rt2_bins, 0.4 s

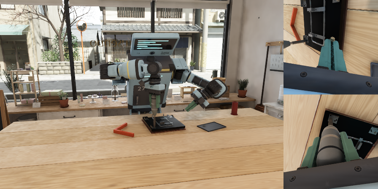R 570 -63 921, 0 0 -100, -82 -57 0, 37. L 498 165 862, -13 -73 -67, 12 66 -74, 3. Base. Camera 1572 -287 1201, -97 15 -21, 15 99 -1

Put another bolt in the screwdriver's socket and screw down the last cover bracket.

0 128 128 128 128 128 128 193 122 104 129 124 212 187 255 128 128 128
